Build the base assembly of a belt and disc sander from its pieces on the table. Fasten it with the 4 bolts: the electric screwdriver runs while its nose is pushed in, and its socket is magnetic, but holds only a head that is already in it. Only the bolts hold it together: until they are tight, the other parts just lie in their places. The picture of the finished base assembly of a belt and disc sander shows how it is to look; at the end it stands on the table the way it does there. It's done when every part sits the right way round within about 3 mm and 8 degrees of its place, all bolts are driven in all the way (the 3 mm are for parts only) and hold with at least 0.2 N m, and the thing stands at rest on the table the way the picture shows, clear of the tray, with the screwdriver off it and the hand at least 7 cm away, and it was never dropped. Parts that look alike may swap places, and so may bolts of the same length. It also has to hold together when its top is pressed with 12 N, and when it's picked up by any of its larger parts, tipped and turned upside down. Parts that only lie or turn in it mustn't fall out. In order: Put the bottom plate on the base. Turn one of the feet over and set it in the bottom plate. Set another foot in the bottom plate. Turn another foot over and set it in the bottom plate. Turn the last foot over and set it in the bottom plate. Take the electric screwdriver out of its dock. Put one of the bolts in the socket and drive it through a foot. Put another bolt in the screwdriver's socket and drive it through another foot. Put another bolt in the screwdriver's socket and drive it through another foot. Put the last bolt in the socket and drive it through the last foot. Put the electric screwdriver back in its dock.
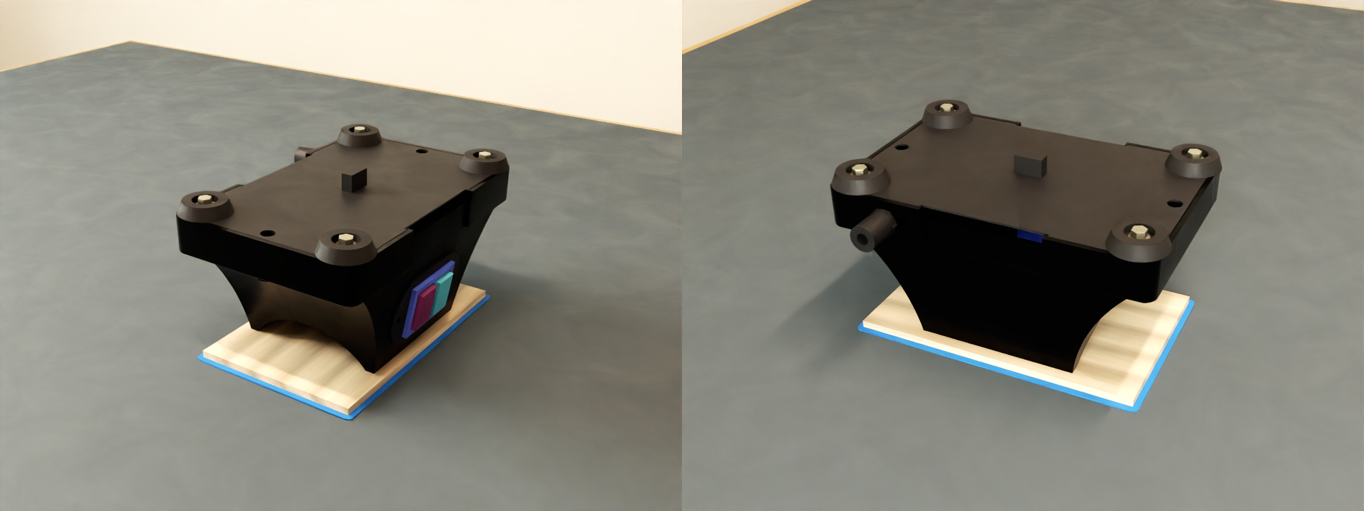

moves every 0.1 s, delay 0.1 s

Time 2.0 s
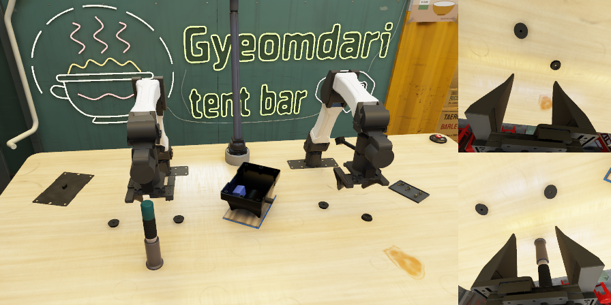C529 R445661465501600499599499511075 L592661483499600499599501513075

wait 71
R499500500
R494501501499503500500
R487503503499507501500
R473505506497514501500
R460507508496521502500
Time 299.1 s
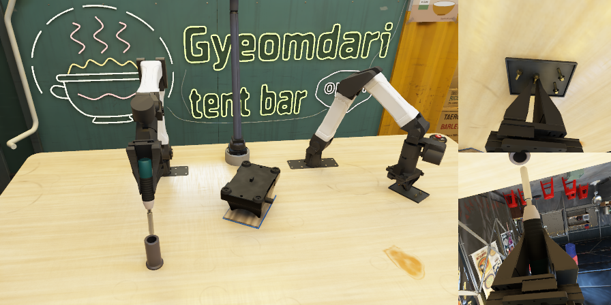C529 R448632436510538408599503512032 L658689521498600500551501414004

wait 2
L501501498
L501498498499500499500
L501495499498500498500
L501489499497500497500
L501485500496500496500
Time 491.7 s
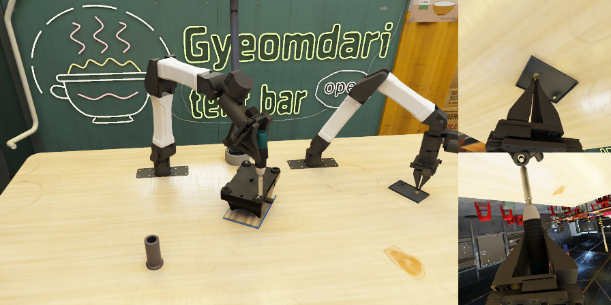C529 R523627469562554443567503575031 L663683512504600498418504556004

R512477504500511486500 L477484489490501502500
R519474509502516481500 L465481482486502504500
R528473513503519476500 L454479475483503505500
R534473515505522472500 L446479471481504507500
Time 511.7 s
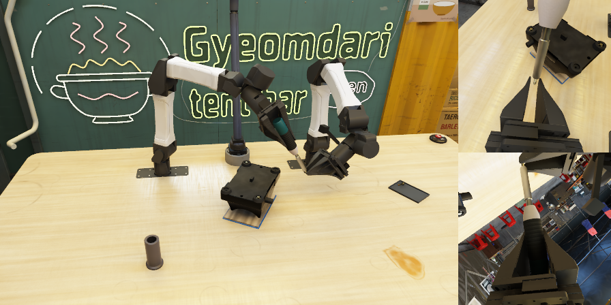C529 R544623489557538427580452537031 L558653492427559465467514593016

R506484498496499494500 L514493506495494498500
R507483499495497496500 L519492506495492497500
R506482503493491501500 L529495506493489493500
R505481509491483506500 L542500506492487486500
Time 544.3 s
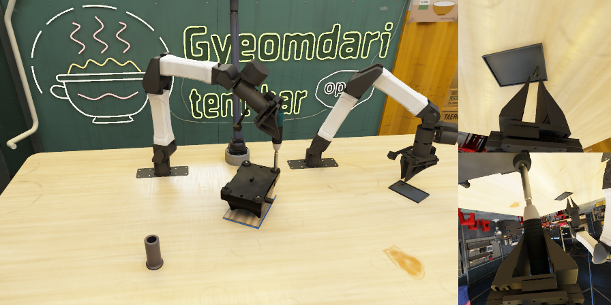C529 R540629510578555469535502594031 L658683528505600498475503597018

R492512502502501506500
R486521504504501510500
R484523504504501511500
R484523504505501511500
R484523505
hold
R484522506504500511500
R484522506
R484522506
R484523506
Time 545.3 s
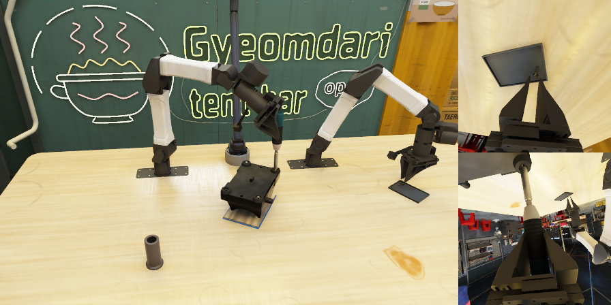C529 R539630510577556470535502594031 L658683528505600498475503597018

hold
hold
hold
R484522506505501512500
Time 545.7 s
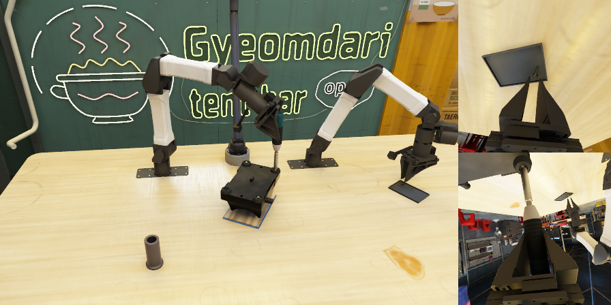C529 R539631510577556470535503594031 L658683528505600498475503597018

hold
R484523506
hold
R483523505
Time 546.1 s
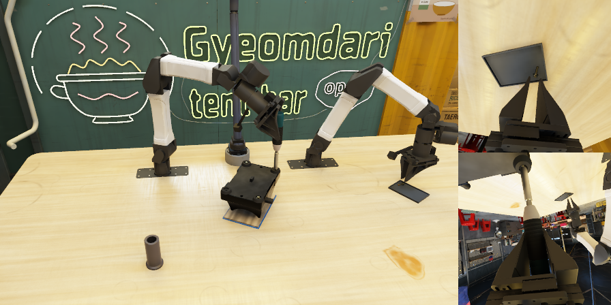C529 R540631510577556470535502594031 L658683528505600498475503597018

hold
R483523505
hold
R483524506505500512500
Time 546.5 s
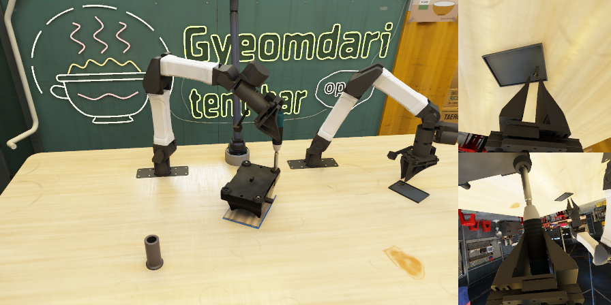C529 R540631510577556469535502593031 L658683528505600498475503597018

hold
hold
R483524507
R483525507
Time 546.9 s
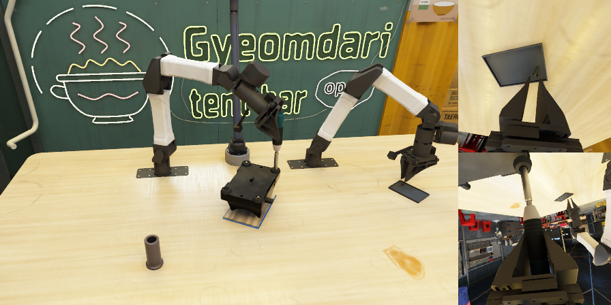C529 R540631510577556470535502593031 L658683528505600498475503597018

hold
hold
R483525507
hold
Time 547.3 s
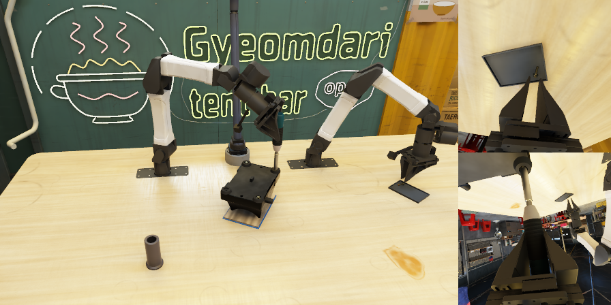C529 R540631510577556470535502594031 L658683528505600498475503597018

R483525507505500513500
hold
hold
R482525506
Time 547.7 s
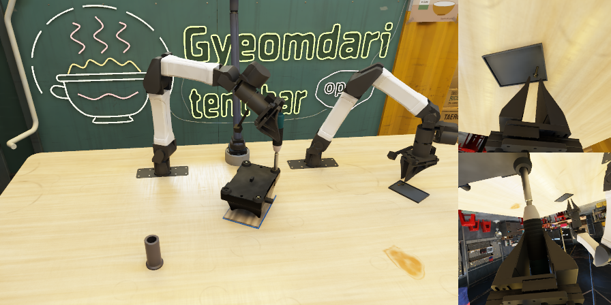C529 R540632510576557470535502594031 L658683528505600498475503597018

hold
hold
R482525507
hold
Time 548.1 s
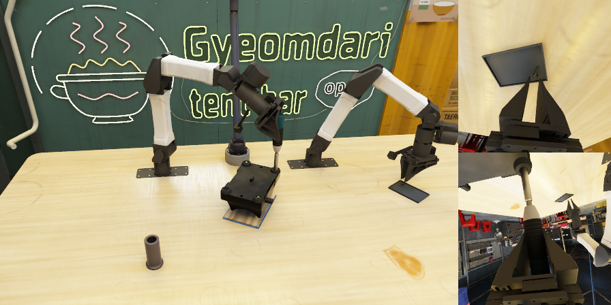C529 R540632510576557470535502594031 L658683528505600498475503597018

R482526507
R482526506505500513500
hold
hold
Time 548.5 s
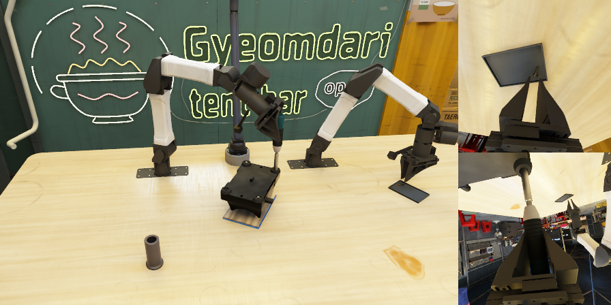C529 R540632510576557470535502593031 L658683528505600498475503597018

R481525507
R481526507505500513500
hold
R480526507
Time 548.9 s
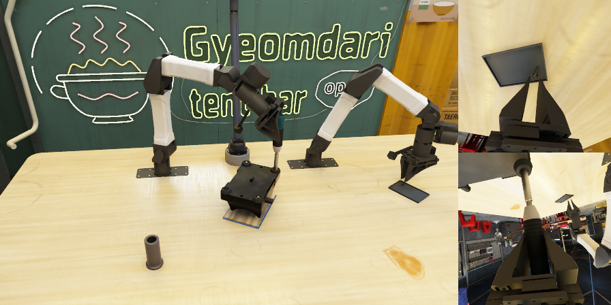C529 R540632510576557470535503594031 L658683528505600498475503597018

R480526507
hold
R480526507506500514500
hold
hold
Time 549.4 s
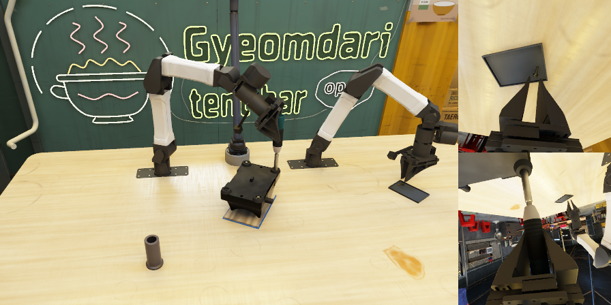C529 R540633510576557470535503594031 L658683528505600498475503597018

hold
R479526508
hold
hold
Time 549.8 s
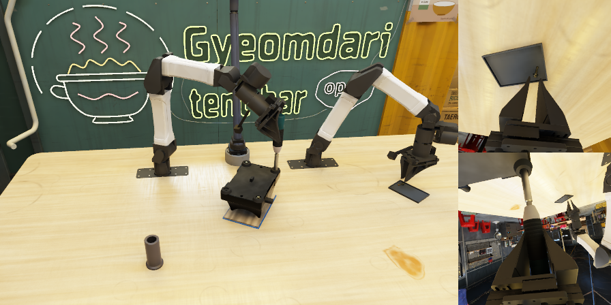C529 R540633510576558470535502594031 L658683528505600498475503597018

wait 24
R481524507505501512500
R491509503502501505500
R502491498499501496500
R507484496497501493500
R510481495497501491500
R513479494496500490500
R514476494496500489500
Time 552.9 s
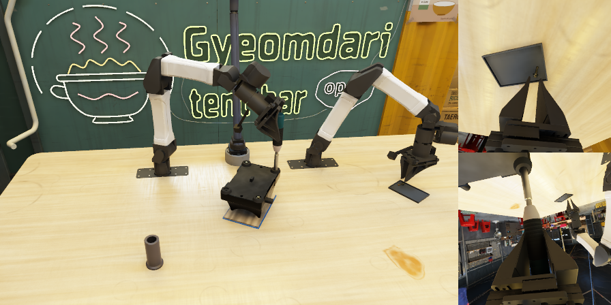C529 R540631510577556470535502594031 L658683528505600498475503597018

R514471494495500487500
R513466495495500486500
R512463495494500485500
R511461496
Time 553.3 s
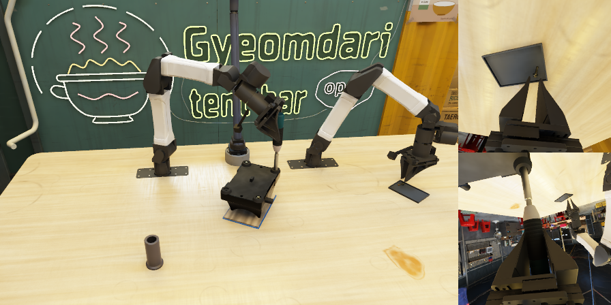C529 R540629510578555469535502594031 L658683528505600498475503597018

R509471497496500489500
R503487499498500496500
R501496500
hold
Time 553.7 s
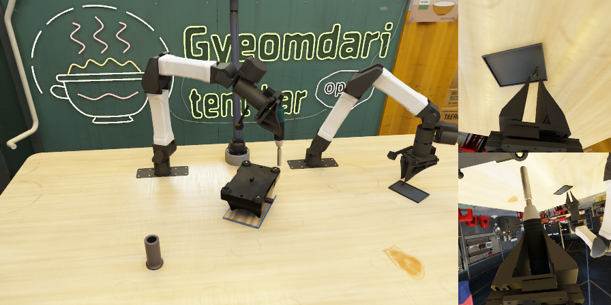C529 R541626510580551469535502594031 L658683528505600498475503597018

R501496499
R502494498499501498500
hold
R503491498
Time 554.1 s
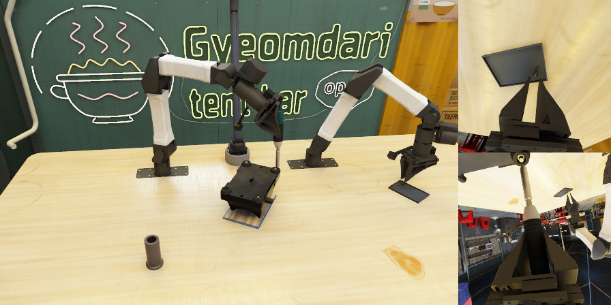C529 R540627510579552469535502594031 L658683528505600498475503597018

hold
hold
hold
hold
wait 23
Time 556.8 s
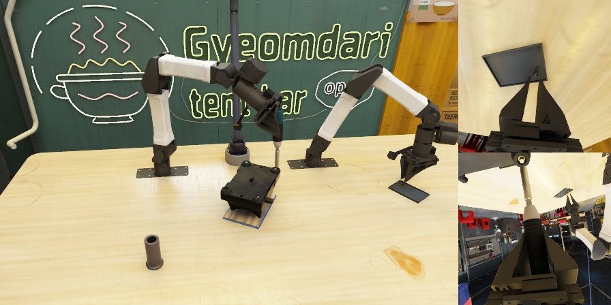C529 R540627510579552469535502594031 L658683528505600498475503597018

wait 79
L499502501
L499505500501501502500
L499509499502501503500
L500513498502501504500
L500513498
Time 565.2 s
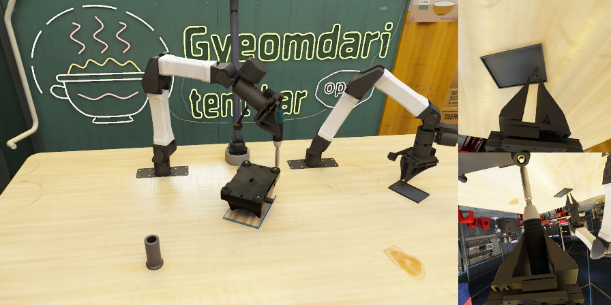C529 R540627510579552469535502594031 L658685528503600499476502597018

L499510499501500503500
L499507499501500502500
L500504499
hold
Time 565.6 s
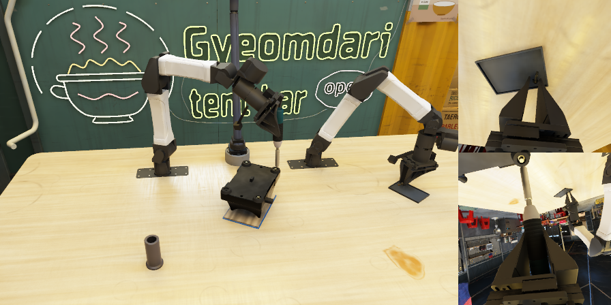C529 R540627510579552469535502594031 L657687528500600500476500597018

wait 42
L501500501
L501499503
L501498503
hold
hold
hold
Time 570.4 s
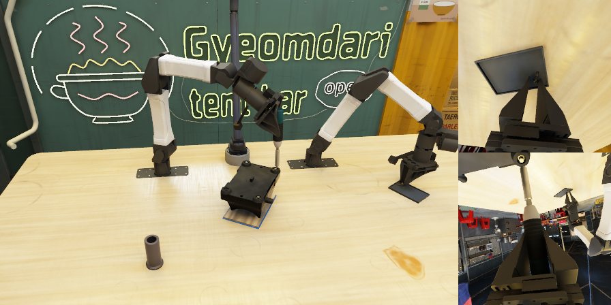C529 R540627510579552469535502594031 L658687528500600500475500597018

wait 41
L500501501
L501502501
L501504501
L501504500500501500491
L501504500
hold
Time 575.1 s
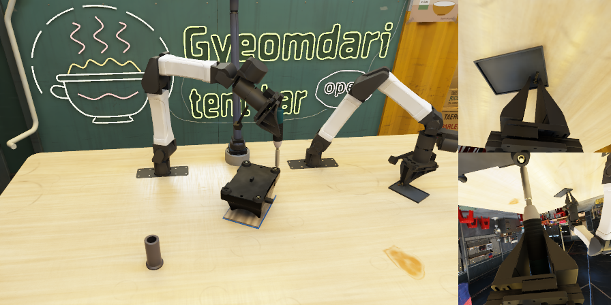C529 R540627510579552469535502594031 L658687528500600500475500597011

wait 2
L501501500500501500497
L501498500500500500500
L501495500500496500500
L500492500500491500500
L500492499501484500500
L500493499501477500500
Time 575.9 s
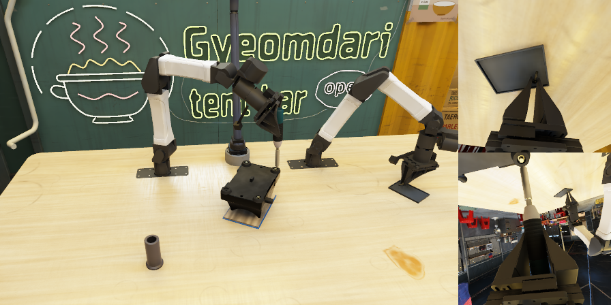C529 R540627510579552469535502594031 L658687528500600500472500596011

L501495498501473500500
L501497498501470500500
L502499499501469500500
L503501499501469500500
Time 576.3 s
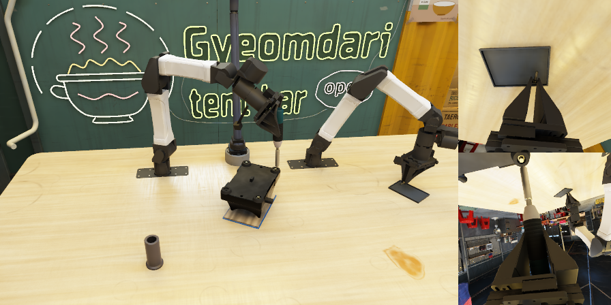C529 R540627510579552469535502594031 L658685528500600500452500588011

L504503499501473499500
L504505499501478499500
L505505499
L505505499
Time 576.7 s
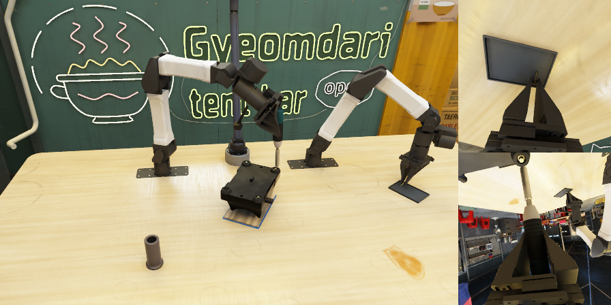C529 R540627510579552469535502594031 L658686528498600501433498574011

hold
hold
hold
hold
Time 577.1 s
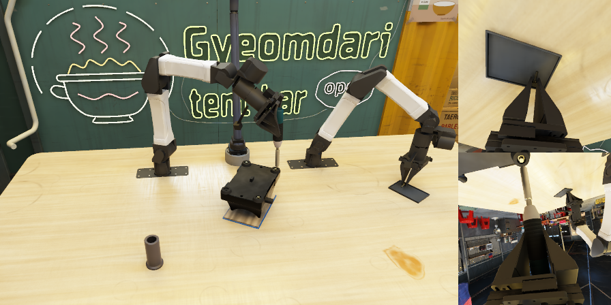C529 R540627510579552469535502594031 L659687527499600501430499571011

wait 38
L502501500
L502502500
L502503499500499499506
hold
hold
hold
hold
hold
hold
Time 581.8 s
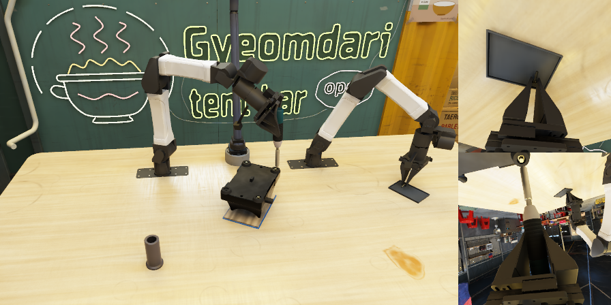C529 R540627510579552469535502594031 L659688527499600501430499571017

hold
L502500500
L501495500500500498500
L501491500499505496500
L501489499499517495500
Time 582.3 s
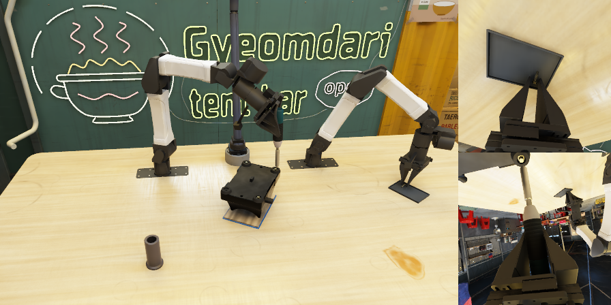C529 R540627510579552469535502594031 L659687527500600500430500571017

L500489499499530494500
L500492499500543494500
L500492500501552494500
L500493501501557494500
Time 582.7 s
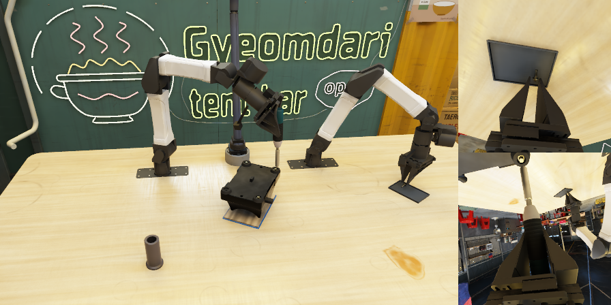C529 R540627510579552469535502594031 L658684526505600498453504588017

L500494502502559494497
L500496503503560495507
L501497503503561495500
L502497502504561495500
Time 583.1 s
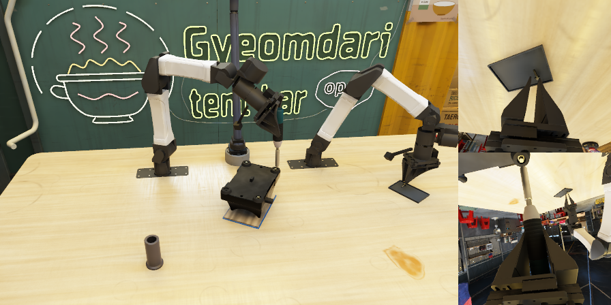C529 R540627510579552469535502594031 L658683525508600497504503600014

L501498502504561495500
L502498502504561495500
L503498502504561495500
L503498502505561496500
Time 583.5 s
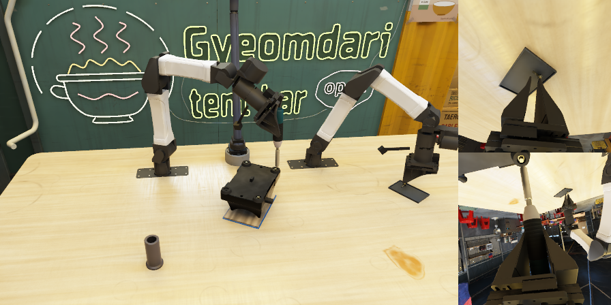C529 R540627510579552469535502594031 L656683525509600495555499583014

L504498502505561496500
L505498501505561496500
L505498501505561497500
L505498500505561497500
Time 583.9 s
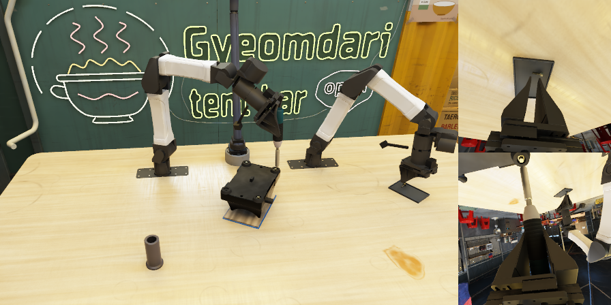C529 R540627510579552469535502594031 L656682525508600495590495543014

L505499500505561497500
L505499499505561497500
L505499499505561497500
L506499498504560497500
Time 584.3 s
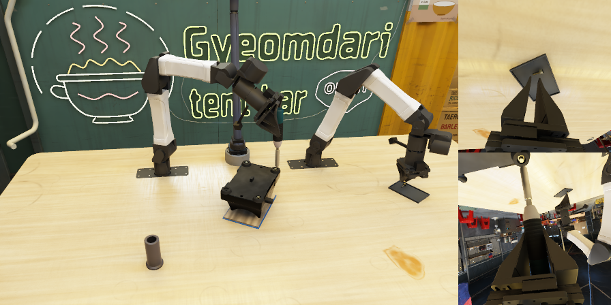C529 R540627510579552469535502594031 L655683525506600496599493490014

L506499497504557498500
L506499497503552498500
L505499496503544498500
L504499497502534498500
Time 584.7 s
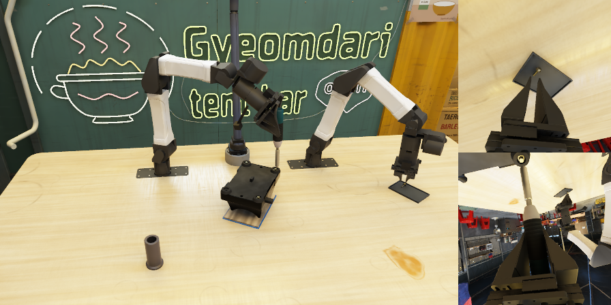C529 R540627510579552469535502594031 L656683525505600496583494445014

L504499496501525498500
L504499497
hold
hold
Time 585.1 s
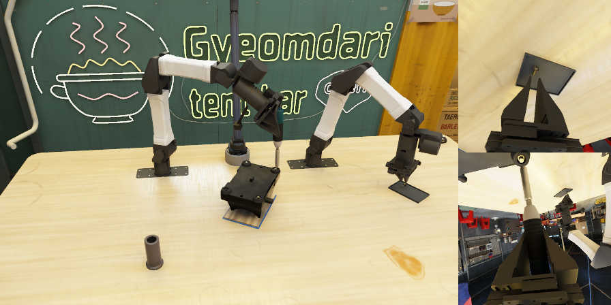C529 R540627510579552469535502594031 L656683525505600497572494431014

hold
hold
hold
hold
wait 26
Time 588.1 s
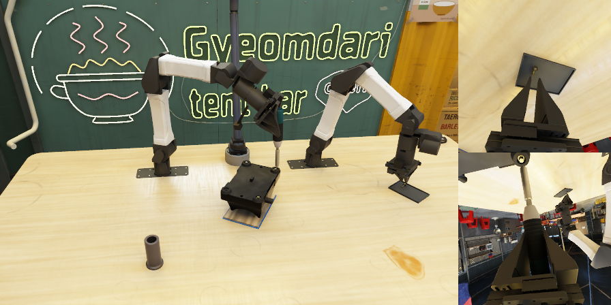C529 R540627510579553469535502594031 L656683525505600496570494429014

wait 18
L502500499500502499500
L503501500501503500500
L503505502502505500500
L504510503504507501500
L504514504504507502500
L504515503504506503500
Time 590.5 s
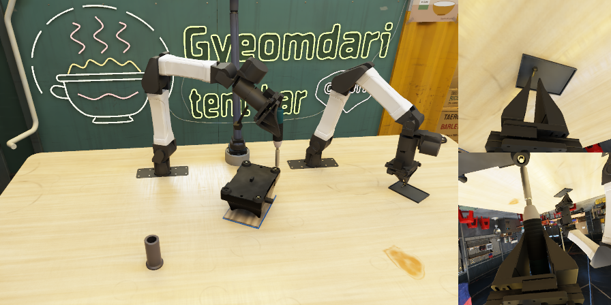C529 R540627510579553469535502594031 L657685526503600499568497426014

L504512502504504502500
L501509501503502502500
hold
L500502501501500501500
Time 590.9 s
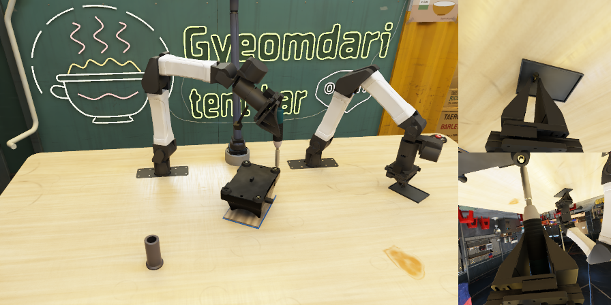C529 R540627510579553469535502594031 L657688526500600501566501425014

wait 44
L499501501
L498501500
L499502500
L500503500501500501496
L500503500
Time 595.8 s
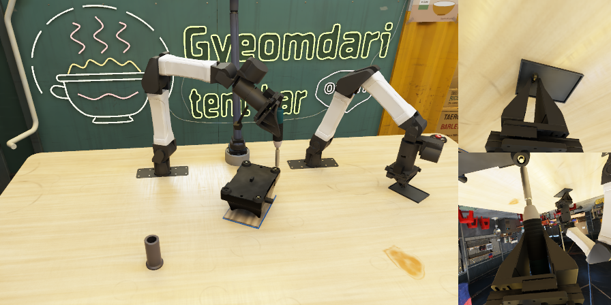C529 R540627510579553469535502594031 L657688526500600501566501425012

hold
L500501500500500500500
L500501500500500500491
hold
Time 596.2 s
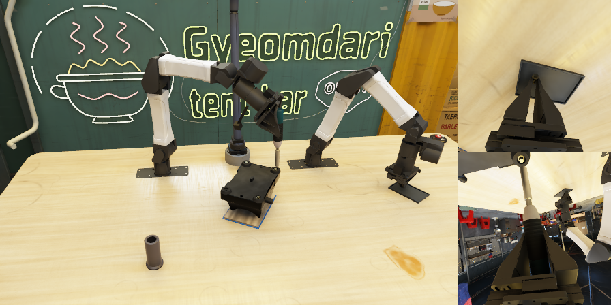C529 R540627510579553469535502594031 L657689526500600502566501425004

hold
L500499500500500500500
L499497501500500499500
L499492501499500498500
L499487502498500497500
L500485502497500496500
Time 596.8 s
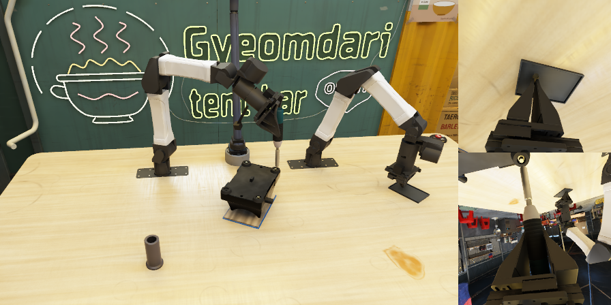C529 R540627510579553469535502594031 L657687526501600501566500425004

L499487501
L499491501498500498500
hold
hold
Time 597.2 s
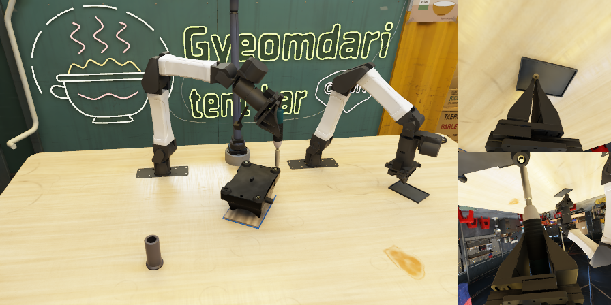C529 R540627510579553469535502594031 L657684526504600498566496425004

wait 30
L499499500
R503488496499502494500 L498498499499497500500
R503485494500505493500 L496497497498494501500
R503480488503512489500 L492496493495486502500
R505476481505519485500 L488494488492478503500
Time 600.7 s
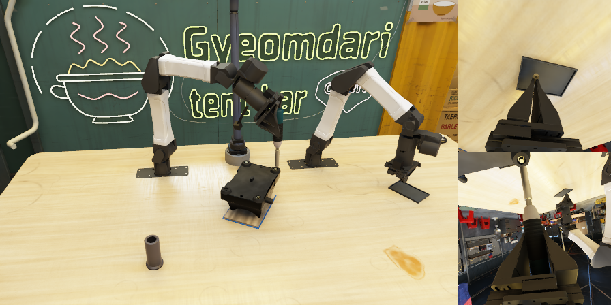C529 R539627510579552468536502593031 L657684525504600498567495426004

R507474472508527480500 L481492483488470504500
R511472465510533477500 L475490479486464506500
R513472461512536473500 L470489475485460508500
R515475460513538472500 L467489471484458510500
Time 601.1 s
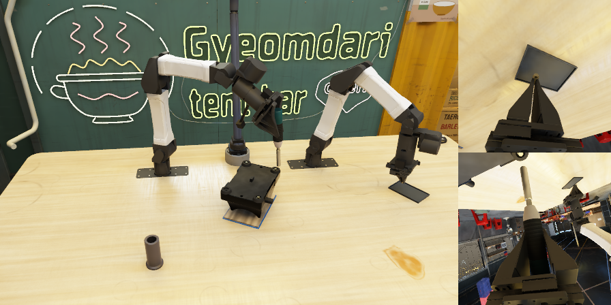C529 R539624504575549456555490583031 L652681521503599490582491443004

R515478461513538470500 L465487470484457513500
R515480462512537470500 L463486470484457515500
R513481466510533471500 L460486471485457517500
R512481470508529472500 L458486472486458519500
